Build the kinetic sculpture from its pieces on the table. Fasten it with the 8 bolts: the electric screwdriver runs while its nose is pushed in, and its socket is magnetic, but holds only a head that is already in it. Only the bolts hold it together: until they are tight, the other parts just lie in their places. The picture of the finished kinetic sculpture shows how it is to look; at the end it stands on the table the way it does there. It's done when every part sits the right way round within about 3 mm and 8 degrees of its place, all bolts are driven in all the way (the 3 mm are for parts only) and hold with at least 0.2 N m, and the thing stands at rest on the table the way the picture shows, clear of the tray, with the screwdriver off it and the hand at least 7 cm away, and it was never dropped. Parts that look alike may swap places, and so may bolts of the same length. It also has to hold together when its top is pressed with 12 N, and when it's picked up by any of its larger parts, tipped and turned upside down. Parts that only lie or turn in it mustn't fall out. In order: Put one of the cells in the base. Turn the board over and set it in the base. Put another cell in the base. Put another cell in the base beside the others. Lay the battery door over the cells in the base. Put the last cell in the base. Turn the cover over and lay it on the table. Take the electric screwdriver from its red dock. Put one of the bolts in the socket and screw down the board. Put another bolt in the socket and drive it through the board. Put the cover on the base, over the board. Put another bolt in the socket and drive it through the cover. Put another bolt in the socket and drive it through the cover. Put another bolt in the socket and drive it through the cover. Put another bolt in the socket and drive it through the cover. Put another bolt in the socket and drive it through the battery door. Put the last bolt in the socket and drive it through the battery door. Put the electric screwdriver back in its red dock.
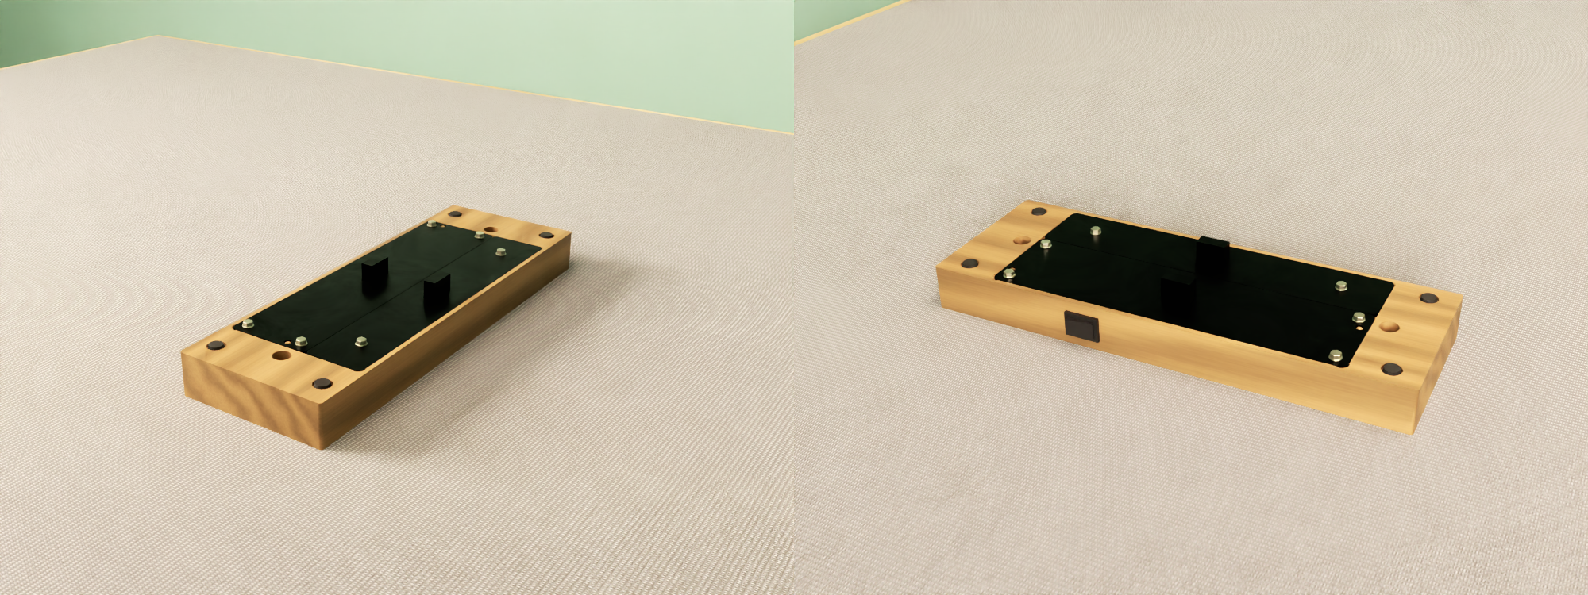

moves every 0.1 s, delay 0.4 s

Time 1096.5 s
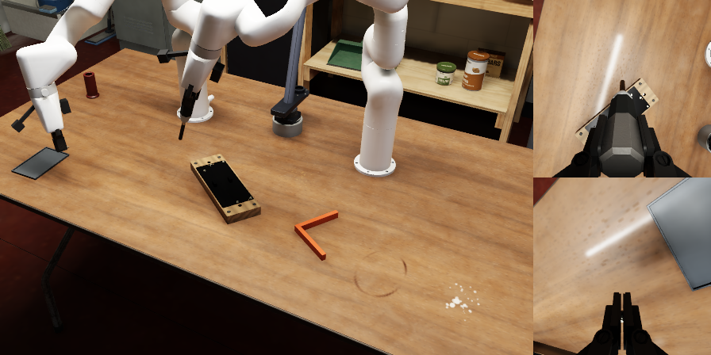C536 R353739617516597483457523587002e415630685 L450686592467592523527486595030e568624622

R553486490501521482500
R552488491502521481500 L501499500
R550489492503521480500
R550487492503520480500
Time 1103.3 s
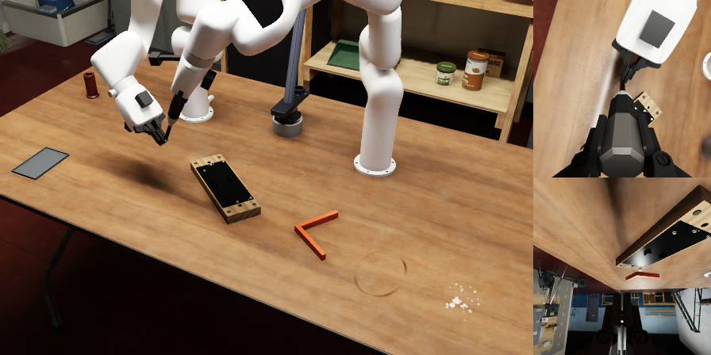C536 R427725602557568454562500578002e438623705 L444688589462589526523482596030e563626621

L499500502506483495500
L499500501506483495500
L500500501506483495500
L499500501507483496500
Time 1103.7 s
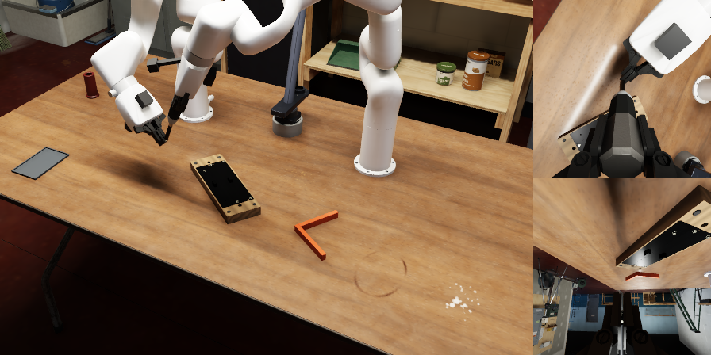C536 R427725602557568454562500578002e438623705 L444688589462589525497472596030e563626621

L499500501507483496500
L499500501506483496500
L499500501506483495500
L499500501506483495500
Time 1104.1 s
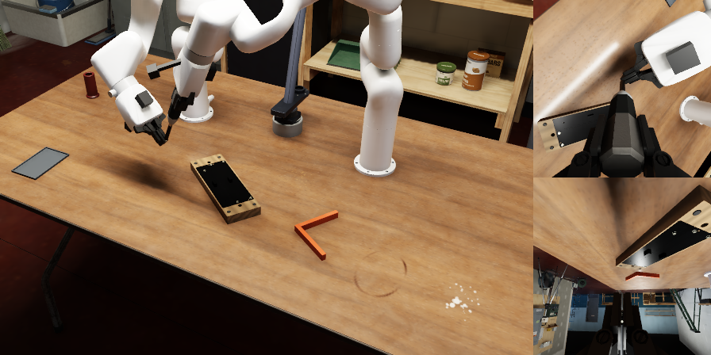C536 R427725602557568454562500578002e438623705 L444687589463590523471465589030e563626621

L499500501506484496500
L500500501504489498500
L500500500502496499500
hold
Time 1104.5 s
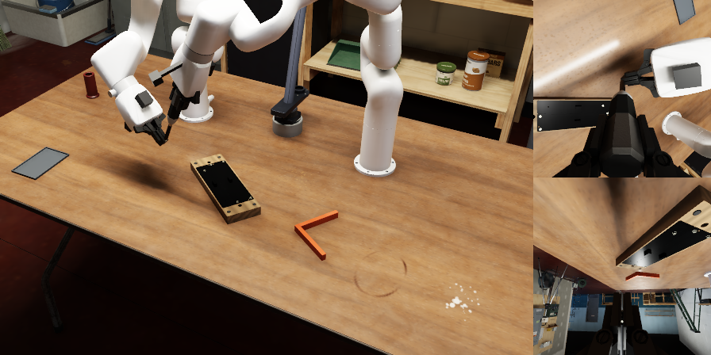C536 R427725602557568454562500578002e438623705 L444687590464590522447460575030e563626622

hold
hold
hold
hold
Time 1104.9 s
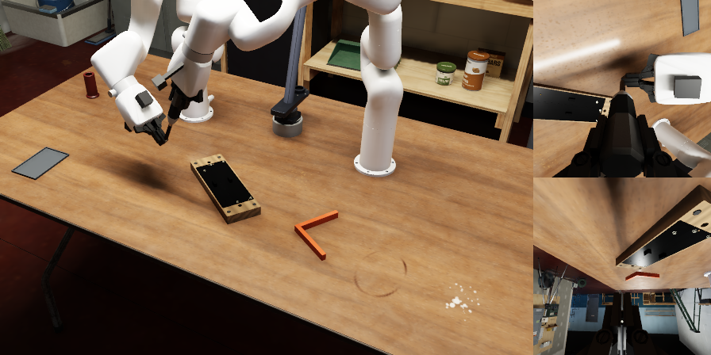C536 R427725602557568454562500578002e438623705 L444687590464591522436459565030e563626622

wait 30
L500499500
L501498500
L501497500
R500499500
hold
hold
hold
hold
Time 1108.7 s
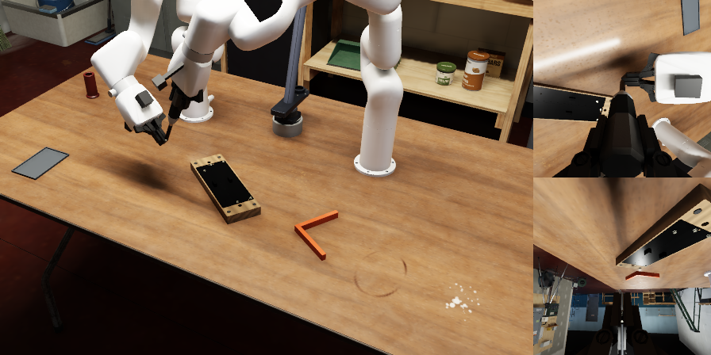C536 R427724602558568454562500578002e438623705 L444687590464591522436459565030e563626622

hold
hold
hold
hold
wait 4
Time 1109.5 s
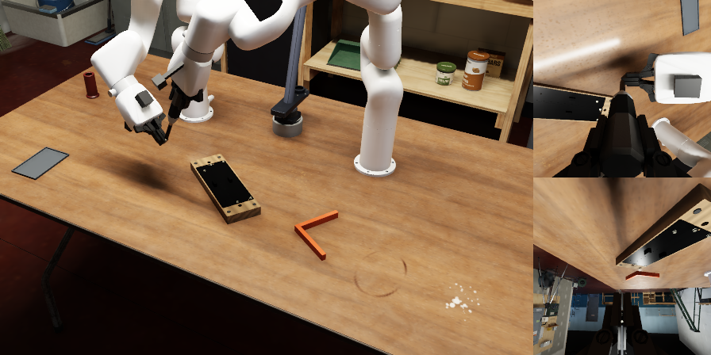C536 R427724602558568454562500578002e438623705 L444687590464591522436459565030e563626622

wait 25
L500498500
L500497500
L500498500
hold
L499501500
L499501500501497499500
L500501500503491498500
L500499501505486497500
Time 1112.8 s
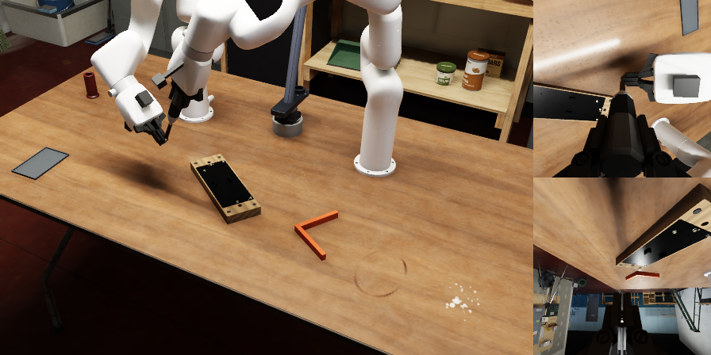C536 R427724602558568454562500578002e438623705 L444686590464591522436459565030e563626622

L500499501506483495500
L500499501507483495500
L500499500507483495500
L499499500506483495500
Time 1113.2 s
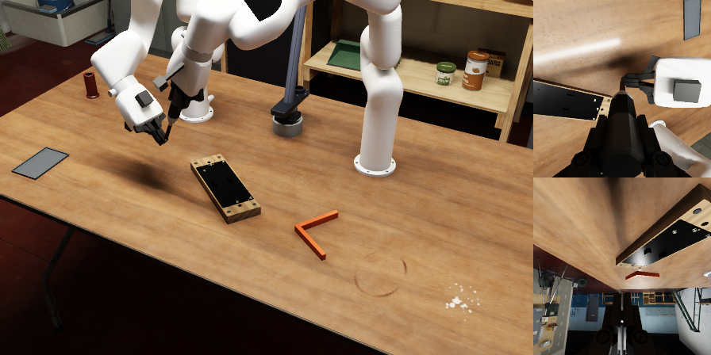C536 R427724602558568454562500578002e438623705 L444687590464591521430459558030e563626622

L499499500506483495500
L499499501506483496500
L499500500506483496500
L499499500506483495500
